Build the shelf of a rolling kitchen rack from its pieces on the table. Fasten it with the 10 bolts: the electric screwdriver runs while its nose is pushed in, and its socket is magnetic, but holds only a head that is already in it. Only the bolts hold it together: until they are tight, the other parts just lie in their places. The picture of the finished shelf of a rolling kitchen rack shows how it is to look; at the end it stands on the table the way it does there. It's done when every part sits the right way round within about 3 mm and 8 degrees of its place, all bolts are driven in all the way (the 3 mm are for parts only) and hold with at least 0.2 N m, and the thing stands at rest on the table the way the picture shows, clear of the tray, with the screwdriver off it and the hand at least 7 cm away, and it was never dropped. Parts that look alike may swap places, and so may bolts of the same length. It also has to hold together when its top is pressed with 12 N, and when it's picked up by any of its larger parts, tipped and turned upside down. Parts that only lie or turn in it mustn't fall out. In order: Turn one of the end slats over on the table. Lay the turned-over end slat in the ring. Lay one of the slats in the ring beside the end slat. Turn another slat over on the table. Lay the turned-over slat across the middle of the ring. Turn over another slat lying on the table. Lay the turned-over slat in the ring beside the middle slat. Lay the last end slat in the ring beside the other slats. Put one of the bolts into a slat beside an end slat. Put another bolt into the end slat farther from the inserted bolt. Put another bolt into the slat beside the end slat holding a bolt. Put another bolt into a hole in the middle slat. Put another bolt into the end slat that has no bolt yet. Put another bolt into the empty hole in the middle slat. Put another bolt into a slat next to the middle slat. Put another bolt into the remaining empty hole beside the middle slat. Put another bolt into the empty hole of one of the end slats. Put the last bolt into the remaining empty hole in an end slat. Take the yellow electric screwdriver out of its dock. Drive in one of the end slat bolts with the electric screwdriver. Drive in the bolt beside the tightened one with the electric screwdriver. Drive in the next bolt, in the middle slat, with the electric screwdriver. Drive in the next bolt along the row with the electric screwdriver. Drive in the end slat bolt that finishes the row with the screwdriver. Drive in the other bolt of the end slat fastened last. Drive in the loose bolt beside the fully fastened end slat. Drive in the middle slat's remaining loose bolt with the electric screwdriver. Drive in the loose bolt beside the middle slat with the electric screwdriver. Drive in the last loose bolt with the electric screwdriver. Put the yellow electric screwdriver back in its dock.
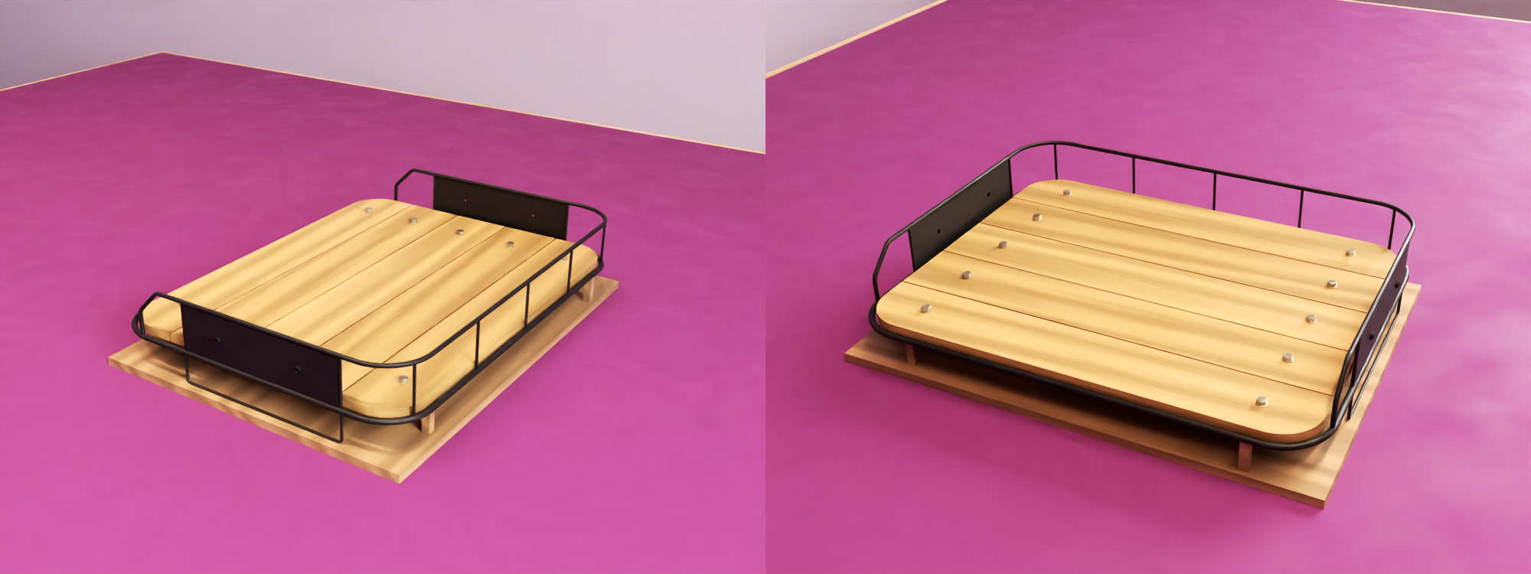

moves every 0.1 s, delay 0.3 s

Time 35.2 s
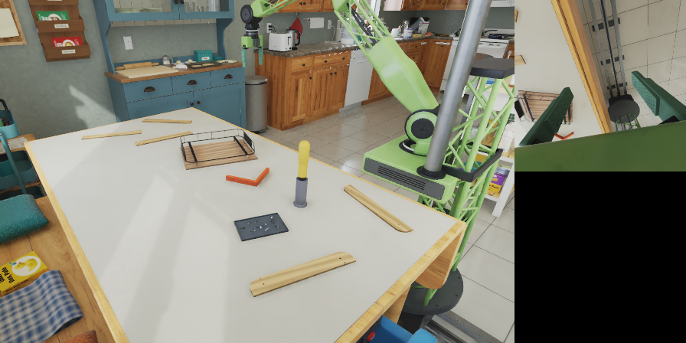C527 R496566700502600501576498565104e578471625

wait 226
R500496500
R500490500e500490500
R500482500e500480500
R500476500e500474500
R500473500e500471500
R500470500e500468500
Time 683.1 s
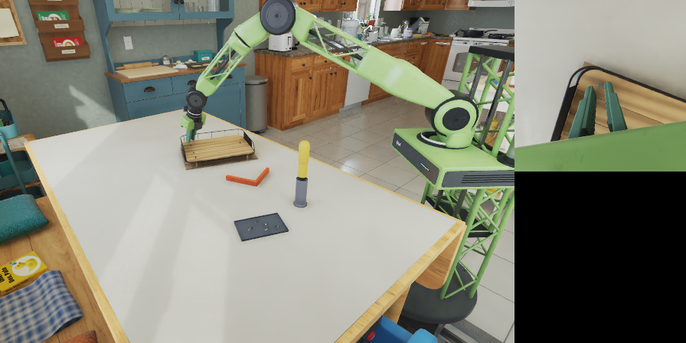C527 R420636599474594522561498579016e521500562

R499491501
hold
R500500500
hold
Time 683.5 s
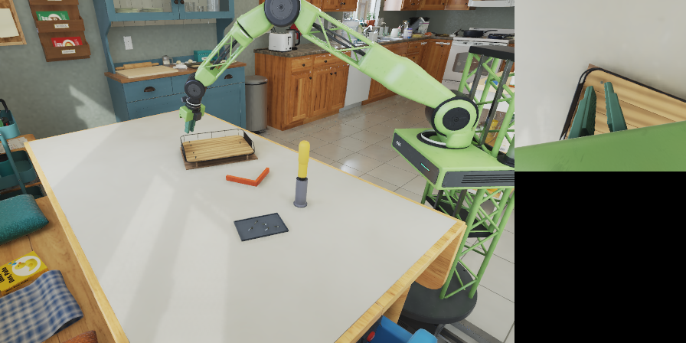C527 R420626599474594522561498579016e524494561

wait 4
B498503503
B491512512
B481524524
B473535535
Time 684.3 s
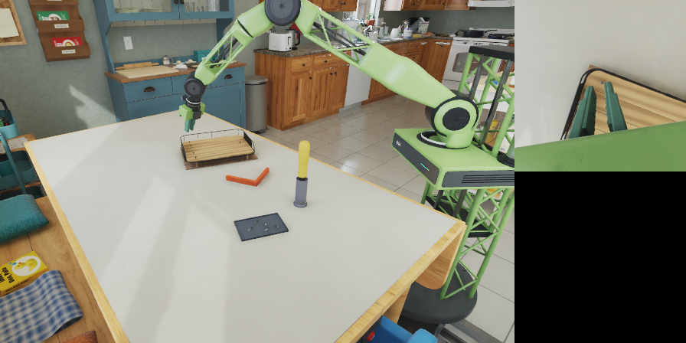C527 R420625599474594522561498579016e525494562

B470541540
B472541539
B478534532
B486522521
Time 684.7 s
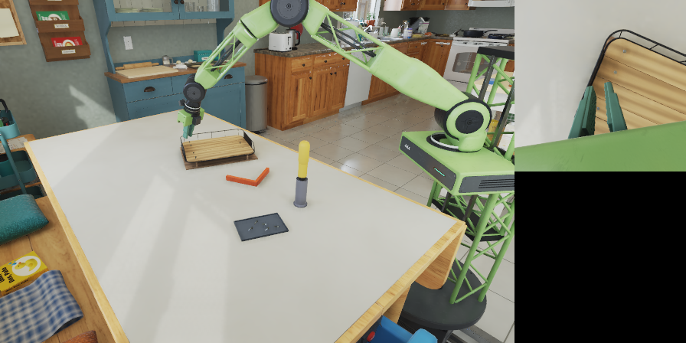C527 R423625573472594520555498583016e530494542

B495509509
hold
hold
hold
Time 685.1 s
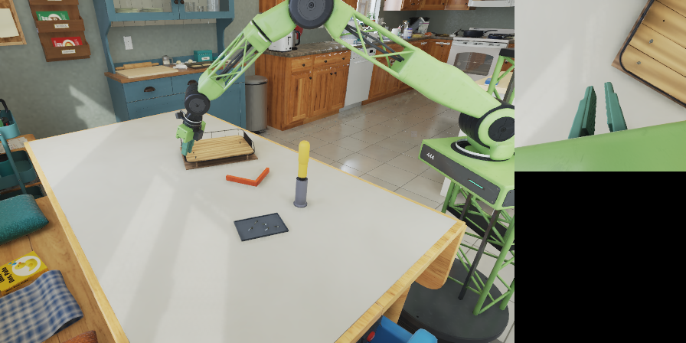C527 R430624532470594518547498588016e539494512

hold
hold
hold
hold
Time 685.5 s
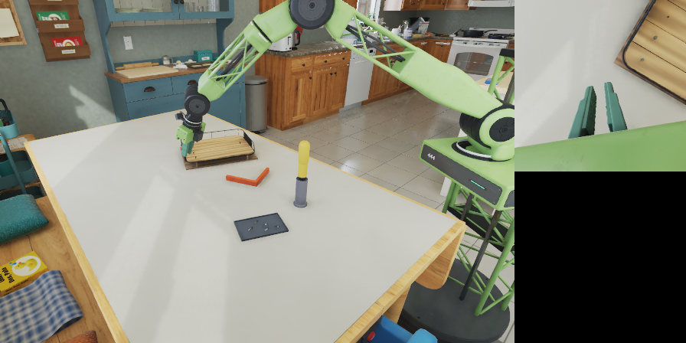C527 R430625532470594518547498588016e539494512

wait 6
R502500499501499499500
R505501496502497497500
R509502492504493495500
R513503488507490493500
R517503486508488491500
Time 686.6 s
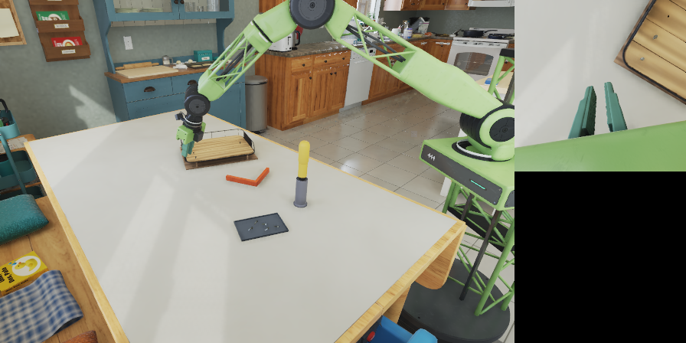C527 R431625532471594518546497589016e539493512

R518503486508488491500
R518502487508488490500
R518502486509487490500
R518503487509487491500
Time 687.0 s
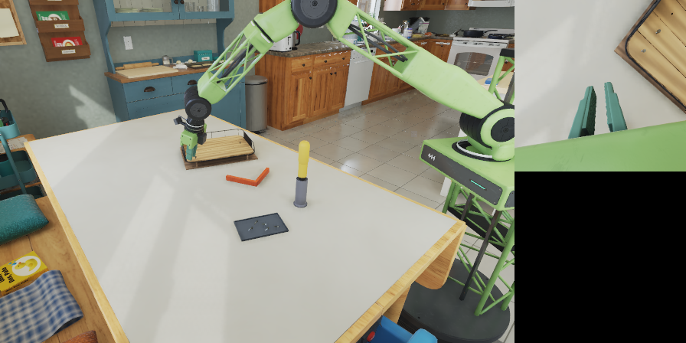C527 R437626527478595524530483594016e540492507

R518503487509487491500
R517502486509487491500
R517502485509487491500
R517501485509487491506
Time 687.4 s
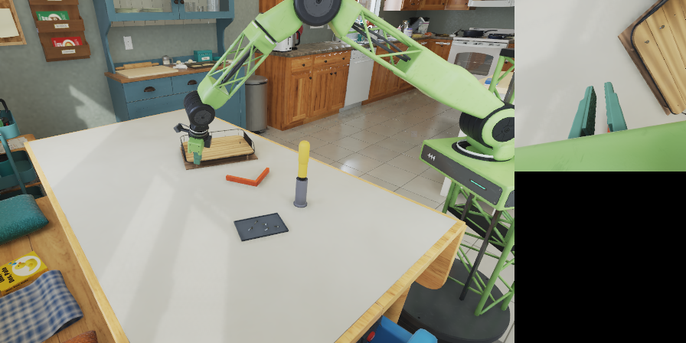C527 R444627521486593533509468594016e540491500

R517502486508487491500
R517502486508487491511
R517501487509487491500
R517501487509486491500
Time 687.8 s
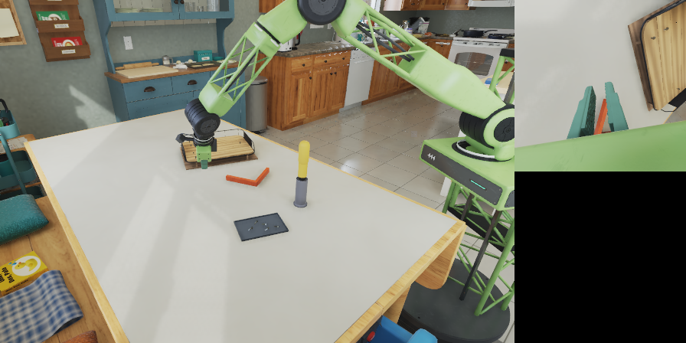C527 R452628515490590543485456589023e541490492

R516501486509486492500
R516501486509487492500
R516501485509486492500
R516501486508486492504
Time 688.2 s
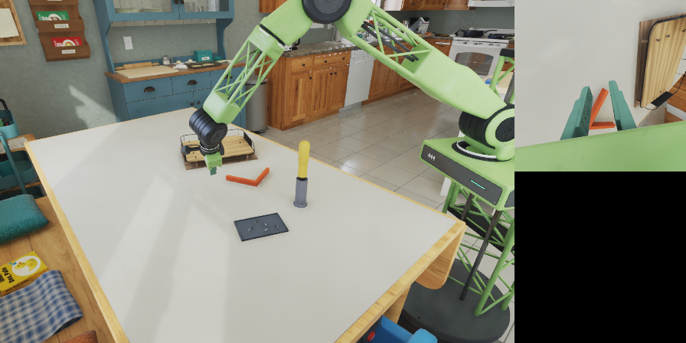C527 R460628508491584554459448575029e542489482

R517501485508486492500
R516502485509486493497
R515502485509486493500
R515501486509486493500
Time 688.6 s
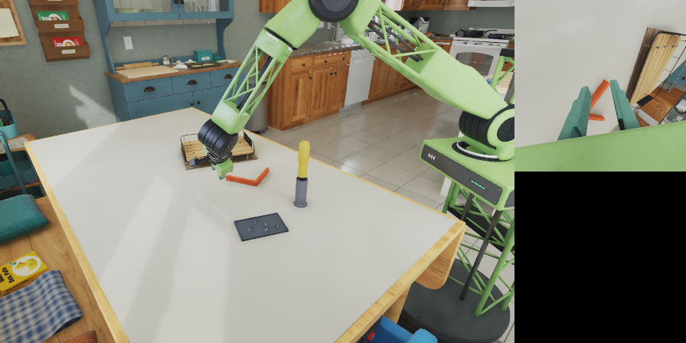C527 R467629502488578562438445557033e544487474

R515501486508486493500
R515501485508486493500
R515501484509486493500
R515501483509485494500
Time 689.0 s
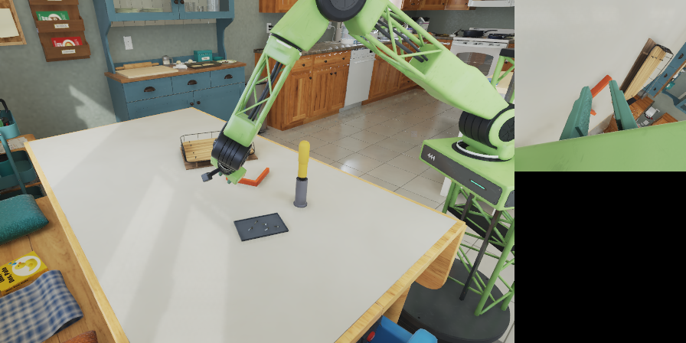C527 R472629496482571568424446537030e545487467

R515499484508485494500
R514498484508485494500
R513498484508485494500
R513498484508485494500
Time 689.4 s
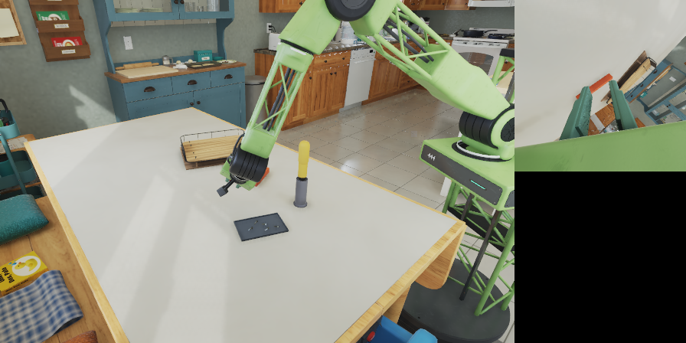C527 R479630489473564572414451512030e548486459

R514498484508485495500
R514500483508485495500
R514501483508485495500
R514500483507485495500
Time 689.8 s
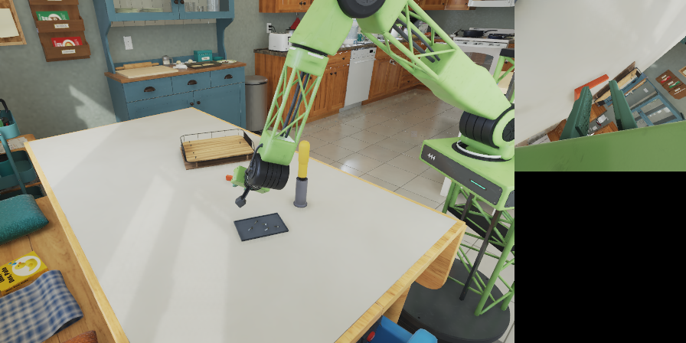C527 R486629481460557572410459483030e552484449

R514500482507485495500
R514501482507484495500
R514502482507484496500
R514501482507484496500
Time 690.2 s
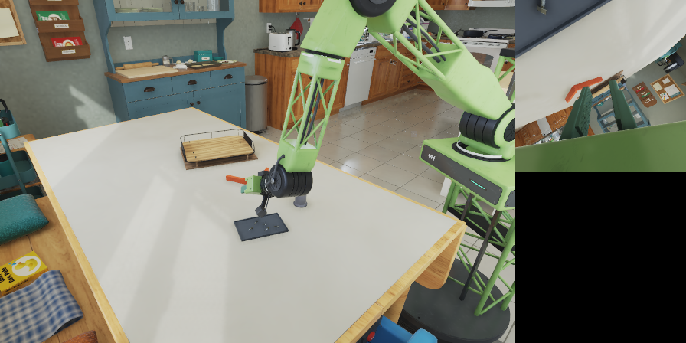C527 R492629473448553567414469458030e555484442

R514502481507484496500
R514502480506484496500
R515503480506483496500
R515504480506483496500
